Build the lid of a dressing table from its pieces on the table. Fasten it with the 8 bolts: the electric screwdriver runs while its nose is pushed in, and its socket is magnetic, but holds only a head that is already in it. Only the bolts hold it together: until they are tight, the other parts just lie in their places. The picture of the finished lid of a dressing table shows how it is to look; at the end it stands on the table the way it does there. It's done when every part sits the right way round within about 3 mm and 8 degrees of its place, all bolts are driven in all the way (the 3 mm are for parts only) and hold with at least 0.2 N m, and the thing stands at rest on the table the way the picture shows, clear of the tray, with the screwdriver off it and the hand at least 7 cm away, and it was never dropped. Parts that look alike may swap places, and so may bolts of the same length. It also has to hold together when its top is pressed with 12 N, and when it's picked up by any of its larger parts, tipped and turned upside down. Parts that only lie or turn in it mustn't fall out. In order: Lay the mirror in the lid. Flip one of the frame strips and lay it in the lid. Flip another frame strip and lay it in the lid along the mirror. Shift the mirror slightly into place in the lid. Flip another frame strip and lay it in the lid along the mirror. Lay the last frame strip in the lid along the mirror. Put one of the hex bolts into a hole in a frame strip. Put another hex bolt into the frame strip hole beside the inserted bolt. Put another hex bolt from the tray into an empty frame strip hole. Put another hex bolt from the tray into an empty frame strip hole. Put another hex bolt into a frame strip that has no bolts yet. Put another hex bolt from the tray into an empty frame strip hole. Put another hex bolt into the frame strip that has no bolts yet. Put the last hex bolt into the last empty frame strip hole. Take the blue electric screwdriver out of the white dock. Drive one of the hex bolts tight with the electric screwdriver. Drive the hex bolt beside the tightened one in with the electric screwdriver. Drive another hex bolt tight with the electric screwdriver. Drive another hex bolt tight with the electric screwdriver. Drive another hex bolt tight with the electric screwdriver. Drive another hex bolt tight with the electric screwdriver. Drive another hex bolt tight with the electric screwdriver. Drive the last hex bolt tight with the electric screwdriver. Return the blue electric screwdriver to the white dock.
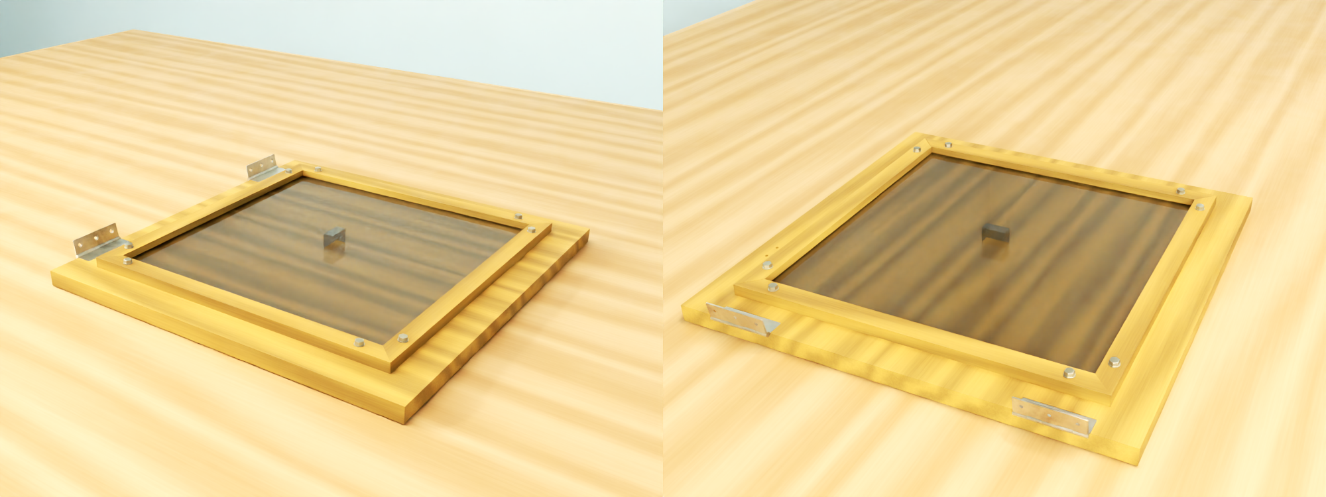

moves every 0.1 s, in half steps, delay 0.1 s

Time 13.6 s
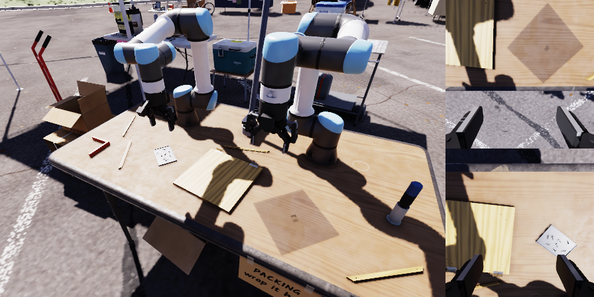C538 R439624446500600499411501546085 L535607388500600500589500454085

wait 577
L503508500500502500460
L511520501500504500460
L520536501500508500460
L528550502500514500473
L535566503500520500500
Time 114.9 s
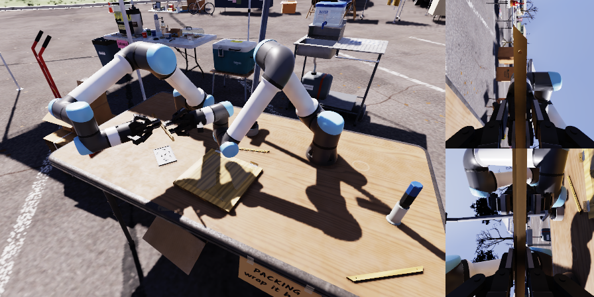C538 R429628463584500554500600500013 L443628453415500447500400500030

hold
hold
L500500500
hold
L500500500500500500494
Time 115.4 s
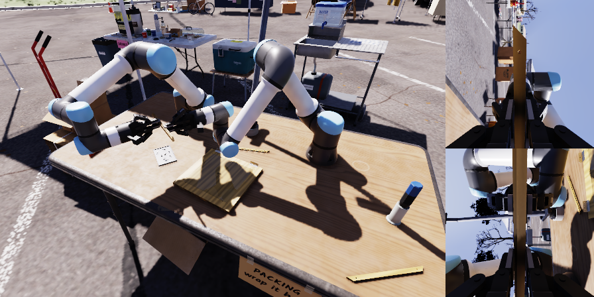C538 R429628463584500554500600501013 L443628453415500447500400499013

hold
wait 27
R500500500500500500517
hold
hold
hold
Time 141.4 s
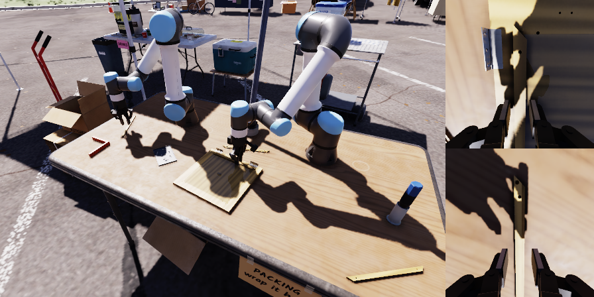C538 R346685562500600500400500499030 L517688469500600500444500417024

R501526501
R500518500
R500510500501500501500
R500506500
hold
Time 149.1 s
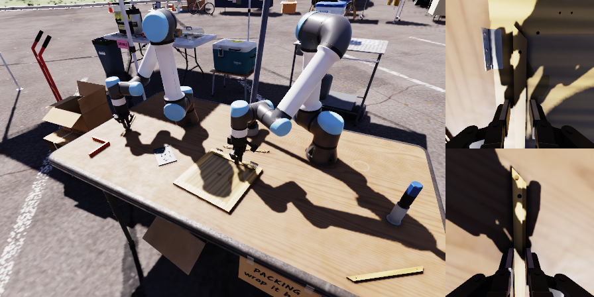C538 R346691562500600501400500499013 L517688469500600500444500417024

R500466500 L497464500501496499506
R501448499500500497500 L490450501509486495500
R508434491499502490500 L483444502518474490500
R521424476500506479500 L471442507526464487500
R539430460499508469500 L461448511533458486500
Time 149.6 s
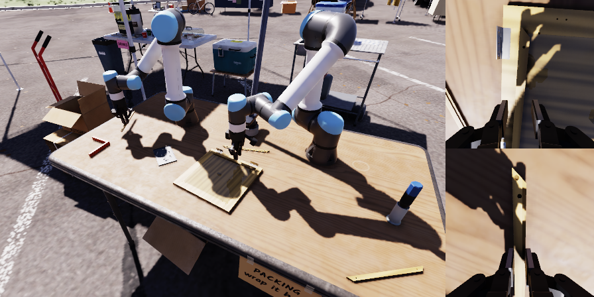C538 R347680561502600500400502500013 L515677469503600507454507412030

R556450442498510462500 L456456510536454489500
R568470431498510456500 L454460509536454492500
R572480427496512453500 L454464509539454495500
R571482426494512452500 L456464510538456498500
R571484426493514450500 L457466509538456501500
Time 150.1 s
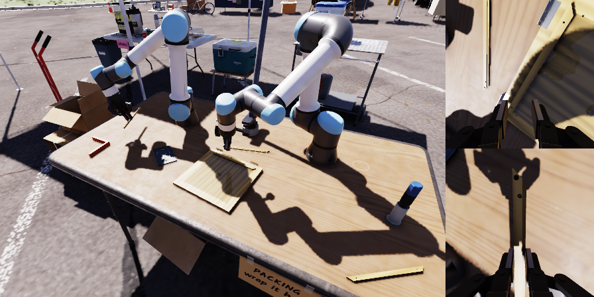C538 R362668546535593498407535509013 L504665472502592539495539408030

R571484426490514447500 L456466507537454505500
R569484424489514446500 L457466509538454509500
R569482424489516446500 L456466510538454512500
R569482424487516447500 L454466509535454515500
R568482423486516445500 L454466506533454519500
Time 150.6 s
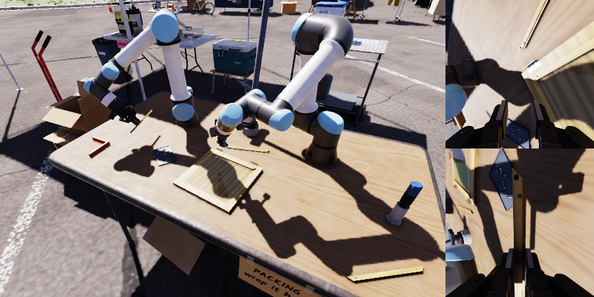C538 R382663525573567485435574515013 L492656475476574563527568431030

R568480423485516447500 L453464504531454520500
R566480424483516448500 L454464506528456523500
R566480424483514451500 L459468505523462523500
R569480424483514451500 L464474505520466520500
R569480427481514455500 L467478508517472519500
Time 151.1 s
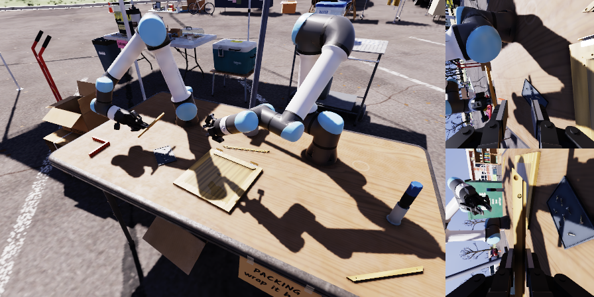C538 R401658504592524468477597508013 L479646476439550562535587464030

R570480432483514457500 L468482510515476519500
R576478438484514461500 L467486511513478518500
R580478445485512465500 L467490511512478516500
R584476449487510471500 L470496511509480516500
R576476456491508478500 L474498513506486513500
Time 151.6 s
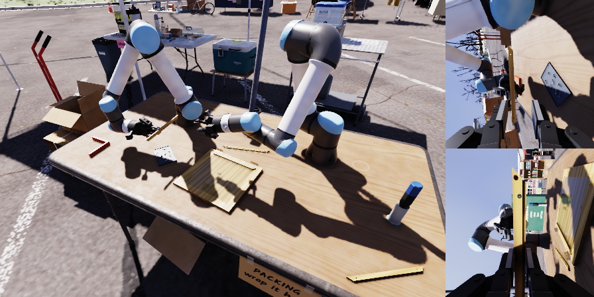C538 R422652486589484458514599493013 L470641478420533550528594483030

R566480465 L474502513505492509500
R550486474 L474506513
R536490481 L480506510
R528494486 L485504508
R520496490 L491502505
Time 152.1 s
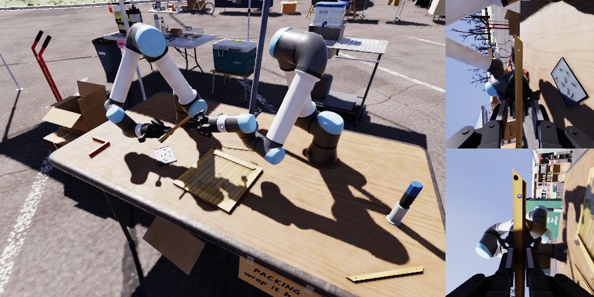C538 R438647477586475456523597488013 L463642482415527545524596488030

R514496495 L497502503501500501500
R507496496
R506498497
hold
hold
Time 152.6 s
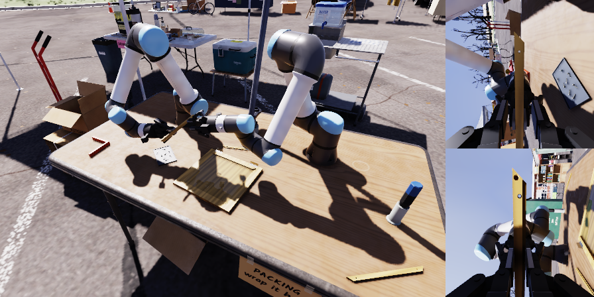C538 R442646475586474456523597488013 L462642482415526545523597488030

hold
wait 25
L496500501
L493502504
L487504506
L480506510
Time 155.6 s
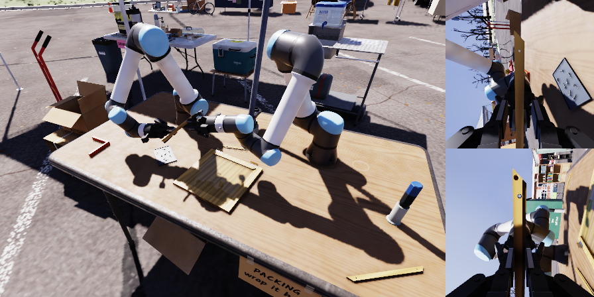C538 R442646475586474456523597488013 L461643483415526545523597488030

L477506513501498501500
L478506512
L483506508
L488504508
L493502504
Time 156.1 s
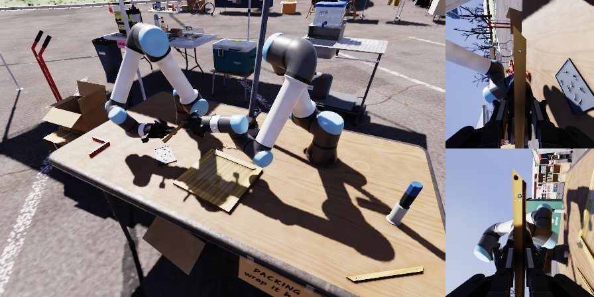C538 R442646475586474456523597488013 L455644486414525545523597489030

L496500501
L497500500
hold
L499502501
L500500500500500500478
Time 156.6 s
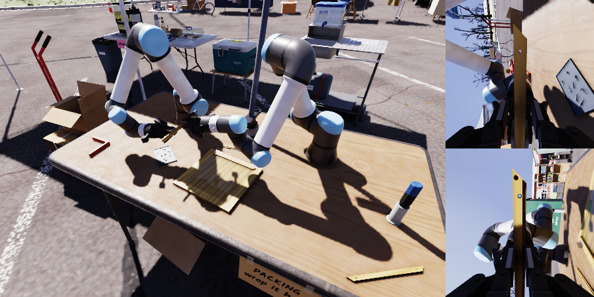C538 R442646475586474456523597488013 L454644486414525545523597489030

L500500500
hold
hold
hold
L500500500500500500494
hold
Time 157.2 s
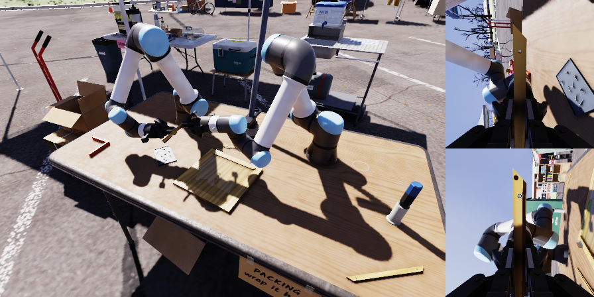C538 R442646475586474456523597488013 L454644486414525545523597489013

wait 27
R500500500500500500517
hold
hold
hold
R496500501 L501500499
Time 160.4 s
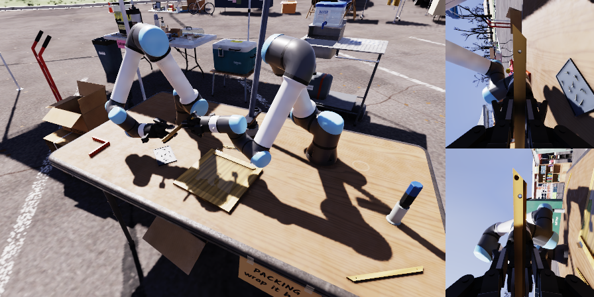C538 R442646475586474456523597488030 L454644486414525545523597489013

R485504508 L513498494499500499500
R475508514501500501500 L525498486496502496500
R469508517505500512500 L527510482491502484500
R467508517511500525510 L527526482486502472500
R468506515521500538500 L525540483479502462500
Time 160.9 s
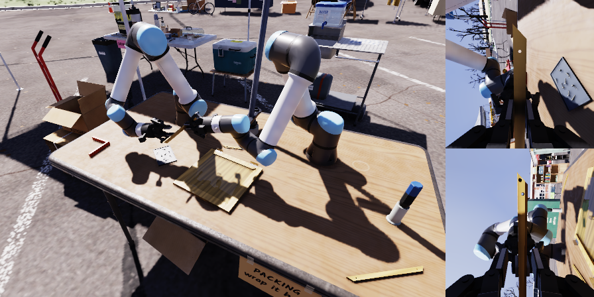C538 R437647478587478455520598490030 L458645484416531545527595486013

R469502514524500548500 L525548483476504455500
R472500514525500552500 L524548484473504452500
R474500513527500551500 L522546486472502450500
R474498513527500551500 L522544486470502449500
R474496513527500554500 L521544484469504450500
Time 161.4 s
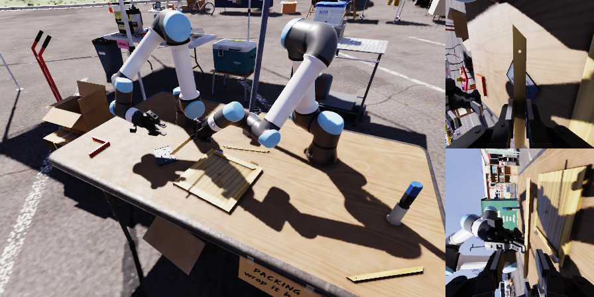C538 R428648482587523456480597511040 L464658479437569537559573466013

R477496513527502554500 L521546484469504450500
R477494513527502554500 L519546485469504450500
R475494514525500552500 L518550484469504453500
R474494513525500552500 L516552485470504457500
R474492513525500552500 L512548489475502463500
